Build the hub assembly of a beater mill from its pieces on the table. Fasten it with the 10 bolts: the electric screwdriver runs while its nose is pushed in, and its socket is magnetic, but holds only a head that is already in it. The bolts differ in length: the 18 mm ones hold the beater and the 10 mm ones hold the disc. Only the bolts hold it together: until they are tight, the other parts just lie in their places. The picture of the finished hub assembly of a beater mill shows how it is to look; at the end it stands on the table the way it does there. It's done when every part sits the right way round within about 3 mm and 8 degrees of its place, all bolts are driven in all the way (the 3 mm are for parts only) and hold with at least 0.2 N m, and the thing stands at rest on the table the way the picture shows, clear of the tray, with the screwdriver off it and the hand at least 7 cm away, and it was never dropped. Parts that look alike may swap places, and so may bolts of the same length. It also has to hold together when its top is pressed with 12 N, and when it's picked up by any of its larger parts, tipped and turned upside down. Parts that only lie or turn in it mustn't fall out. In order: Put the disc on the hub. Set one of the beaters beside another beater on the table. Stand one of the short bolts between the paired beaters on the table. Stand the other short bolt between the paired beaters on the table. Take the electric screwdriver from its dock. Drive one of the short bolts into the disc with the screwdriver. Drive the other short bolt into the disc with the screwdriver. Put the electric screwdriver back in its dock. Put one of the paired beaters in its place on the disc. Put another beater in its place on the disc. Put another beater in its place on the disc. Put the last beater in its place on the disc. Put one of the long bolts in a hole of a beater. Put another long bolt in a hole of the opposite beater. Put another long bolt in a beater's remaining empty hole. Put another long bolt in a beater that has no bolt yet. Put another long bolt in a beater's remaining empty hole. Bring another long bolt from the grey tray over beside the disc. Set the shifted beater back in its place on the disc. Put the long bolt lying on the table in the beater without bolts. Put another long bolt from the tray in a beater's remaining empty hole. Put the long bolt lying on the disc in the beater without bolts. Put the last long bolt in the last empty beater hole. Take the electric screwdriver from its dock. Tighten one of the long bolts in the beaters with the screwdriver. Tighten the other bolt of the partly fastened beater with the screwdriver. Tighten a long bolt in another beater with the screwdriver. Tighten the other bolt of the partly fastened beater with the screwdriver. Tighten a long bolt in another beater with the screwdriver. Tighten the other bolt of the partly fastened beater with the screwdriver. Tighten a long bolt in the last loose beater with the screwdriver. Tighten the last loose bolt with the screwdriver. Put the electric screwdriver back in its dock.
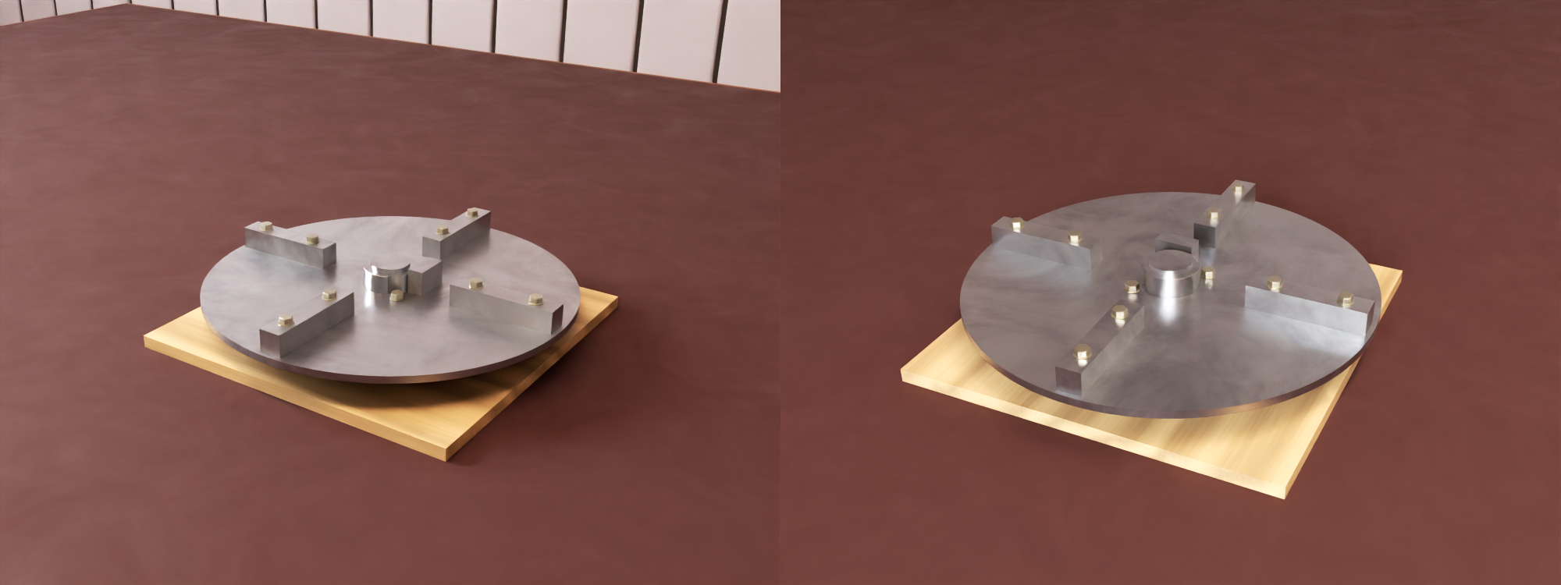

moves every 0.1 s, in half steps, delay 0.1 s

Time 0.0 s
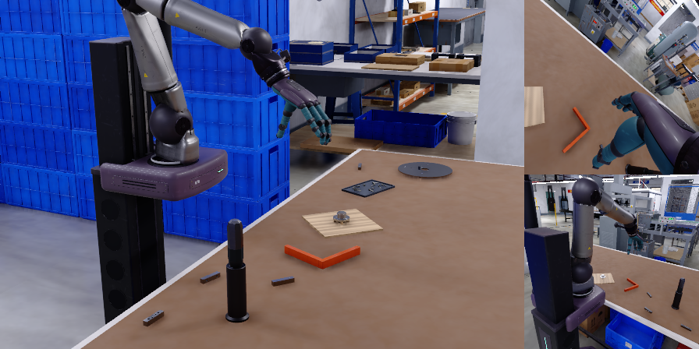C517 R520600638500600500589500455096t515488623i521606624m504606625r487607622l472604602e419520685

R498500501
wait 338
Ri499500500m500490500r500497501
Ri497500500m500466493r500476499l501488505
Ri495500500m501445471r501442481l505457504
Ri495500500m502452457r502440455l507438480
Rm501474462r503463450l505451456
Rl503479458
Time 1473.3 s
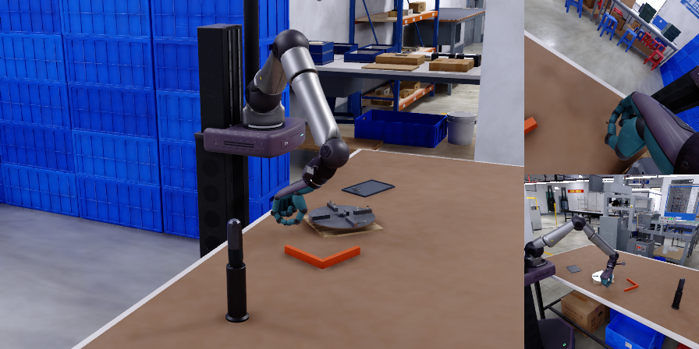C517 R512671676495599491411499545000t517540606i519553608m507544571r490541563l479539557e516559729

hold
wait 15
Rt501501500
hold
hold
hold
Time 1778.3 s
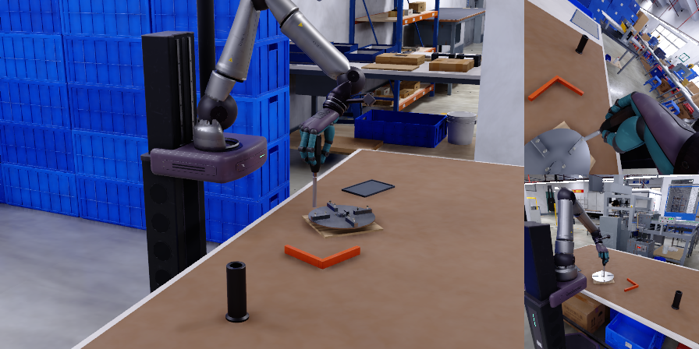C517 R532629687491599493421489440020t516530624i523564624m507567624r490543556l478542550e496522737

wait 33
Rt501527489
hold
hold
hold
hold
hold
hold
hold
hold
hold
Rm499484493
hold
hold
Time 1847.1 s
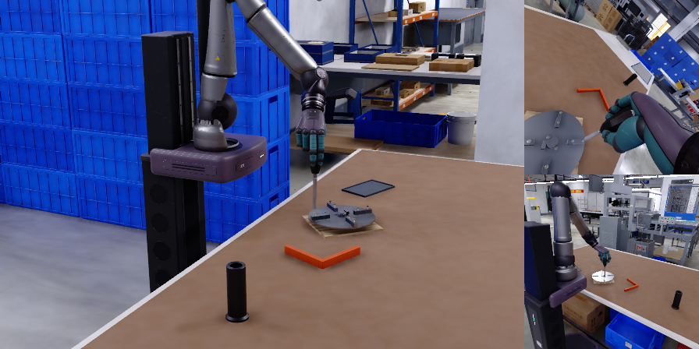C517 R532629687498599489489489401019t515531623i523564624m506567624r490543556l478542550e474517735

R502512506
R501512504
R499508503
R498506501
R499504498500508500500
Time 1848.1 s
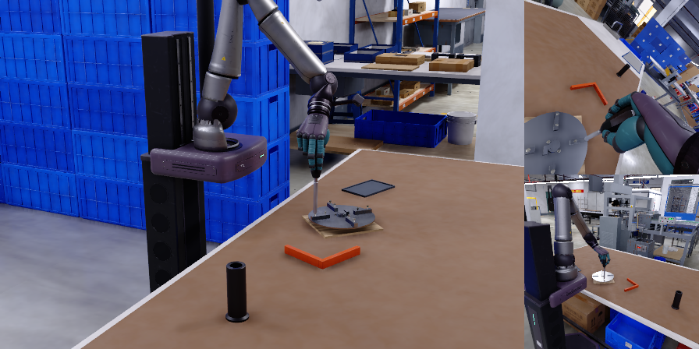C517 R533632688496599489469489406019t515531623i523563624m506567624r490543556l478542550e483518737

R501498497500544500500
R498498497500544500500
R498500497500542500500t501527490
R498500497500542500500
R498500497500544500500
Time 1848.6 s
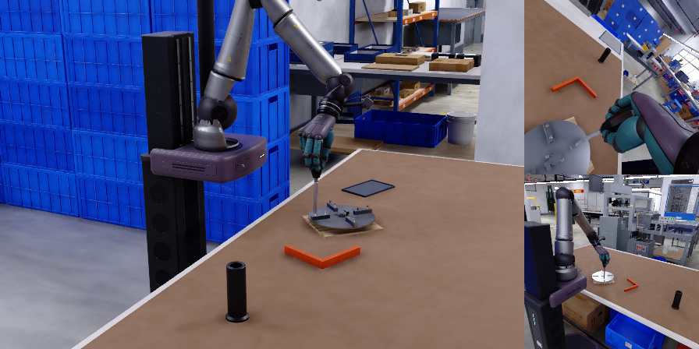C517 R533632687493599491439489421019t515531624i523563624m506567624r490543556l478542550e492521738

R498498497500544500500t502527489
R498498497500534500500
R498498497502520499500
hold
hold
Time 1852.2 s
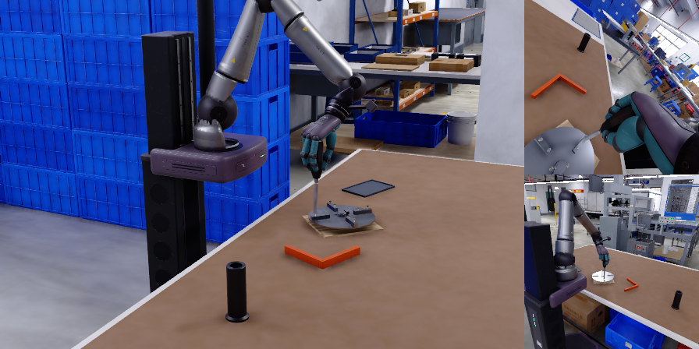C517 R533633687491599493421489439019t515531624i523563624m506567624r490543556l478542550e500524738

hold
hold
R497500499t502527489
hold
R497502499
hold
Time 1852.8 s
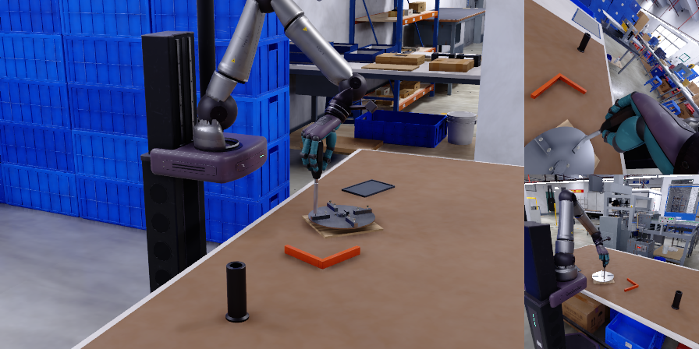C517 R533633687491599493421489439019t515531624i523563624m506567624r490543556l478542550e500524738

R497504499
hold
R496506498
hold
R496506498
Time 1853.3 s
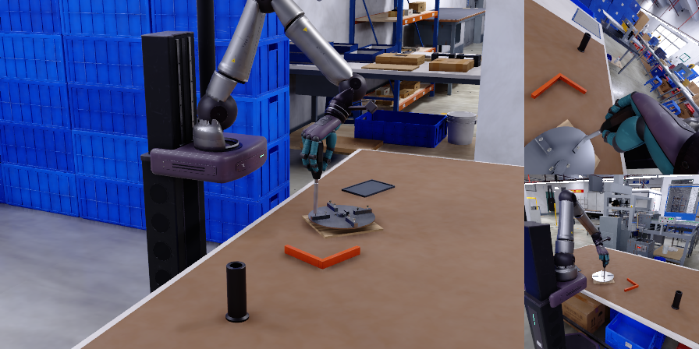C517 R533633687491599493421489439019t515531624i523563624m506567624r490543556l478542550e500524738

R497506499
hold
R498508501
hold
R496506501
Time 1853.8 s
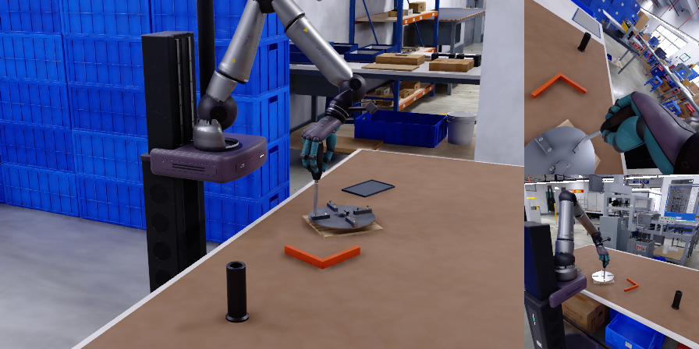C517 R533634687491599493421489439019t515531624i523563624m506567624r490543556l478542550e501525738

R496506501
hold
hold
R496506498
R497506499
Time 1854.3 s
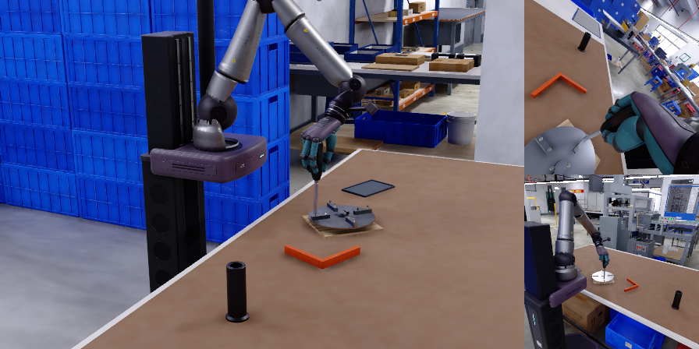C517 R533634687491599493421489439019t515531624i523563624m506567624r490543556l478542550e501525738

hold
hold
R497506499
R496508501
hold
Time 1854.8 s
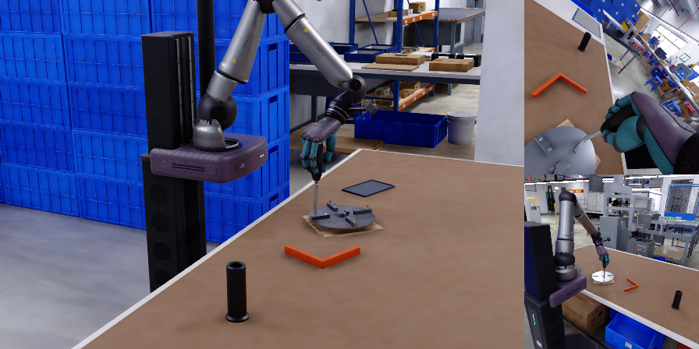C517 R533634687491599493421489439019t515531624i523563624m506567624r490543556l478542550e501525738

hold
R497506499
hold
hold
hold
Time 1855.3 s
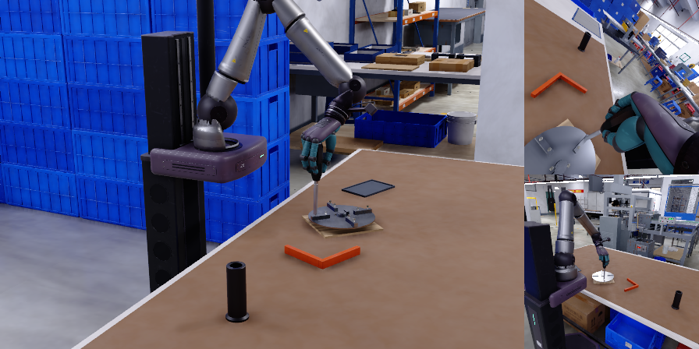C517 R533634687491599493421489439019t515531624i523563624m506567624r490543556l478542550e501525738

hold
R497506499
hold
hold
R497506499
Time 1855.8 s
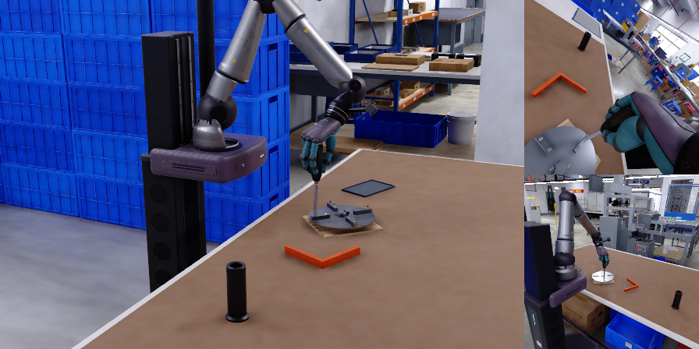C517 R533635687491599493421489439019t515531624i523563624m506567624r490543556l478542550e501525738

hold
R497506499
hold
R496506498
Rm500485494
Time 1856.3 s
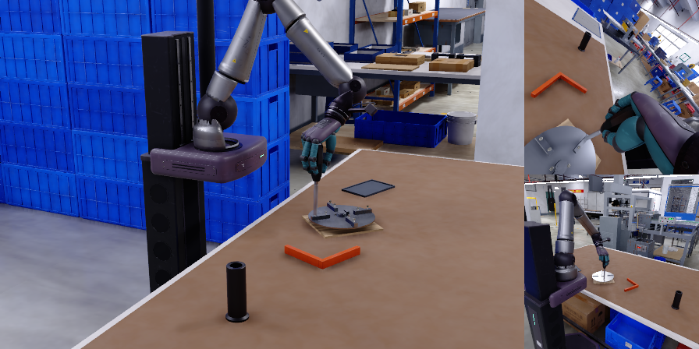C517 R533635687491599493421489439019t515531624i523563624m506567624r490543556l478542550e501525738

hold
R497506499
hold
R497508499
hold
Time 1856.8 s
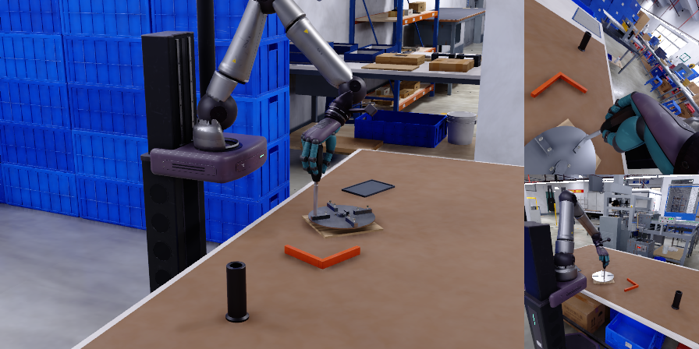C517 R533635687491599493421489439019t515531624i523563624m507567624r490543556l478542550e501525738

hold
hold
R497506499
hold
hold
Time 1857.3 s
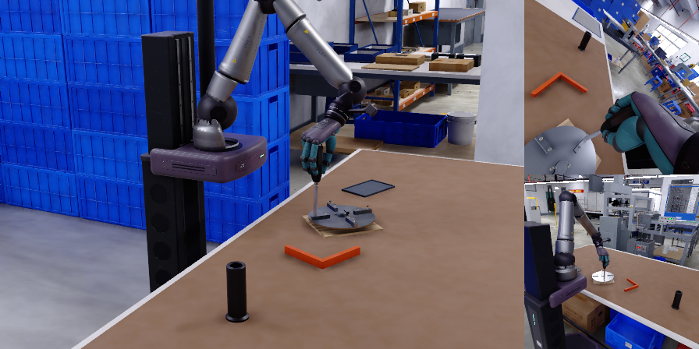C517 R533635687491599493421489439019t515531624i523563624m507567624r490543556l478542550e501525738

hold
R497506499t503527489
hold
Rt512528489i498491497m498482493
R494506502
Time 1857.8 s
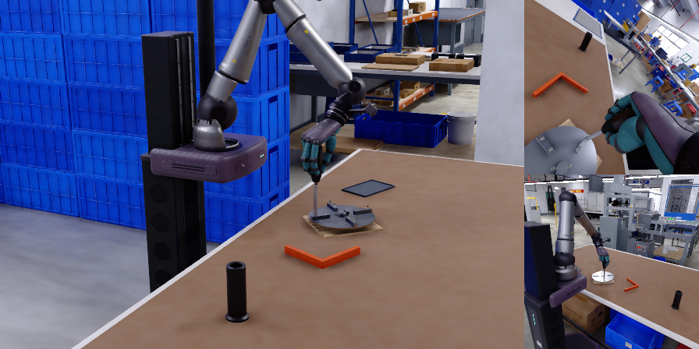C517 R533635686492599493422489439019t511531623i523562624m508569625r490543556l478542550e501525738

Rt508527489i498489496
hold
hold
hold
Rt504527489
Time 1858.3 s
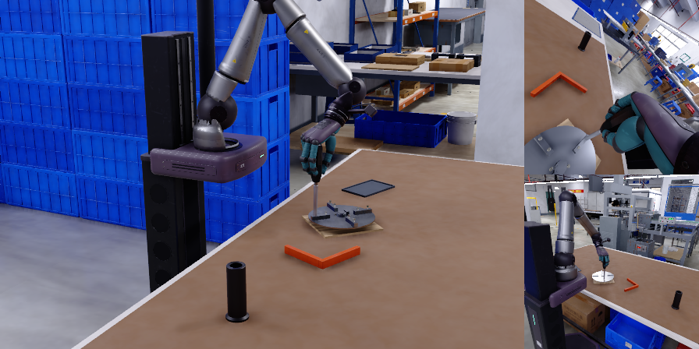C517 R532635687491599493421489439019t516531623i523563624m507567625r490543556l478542550e502525738

hold
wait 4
R497502499
R497500499
R497496499
R497494499
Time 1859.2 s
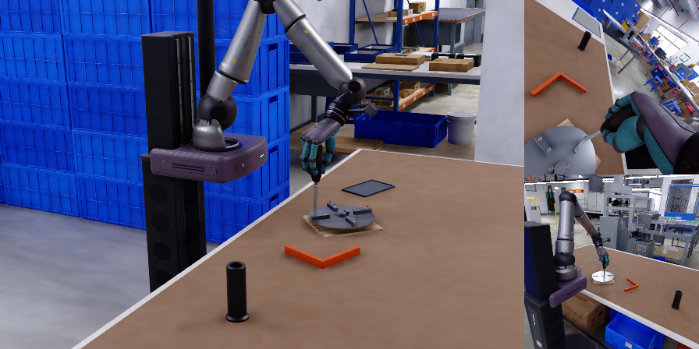C517 R532635687491599493421489439019t516531623i523563624m507567625r490543556l478542550e501525738

hold
hold
hold
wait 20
Rt503527489
hold
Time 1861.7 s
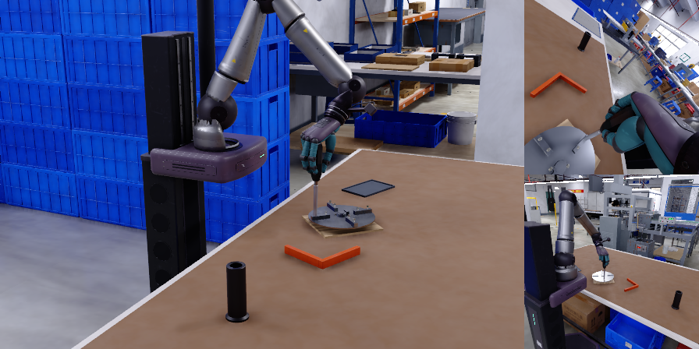C517 R532634687491599493421489439019t516530623i523563624m507567625r490543556l478542550e501525738

hold
hold
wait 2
R497496499
R497488499
R500474500
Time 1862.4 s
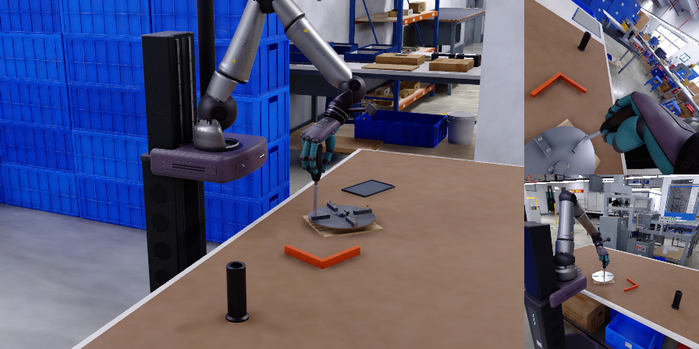C517 R532634687491599493421489439019t516530623i523563624m507567625r490543556l478542550e501525738

R507452503
R513438506
R520448508
R523466509
R520490508502500499500t502527489
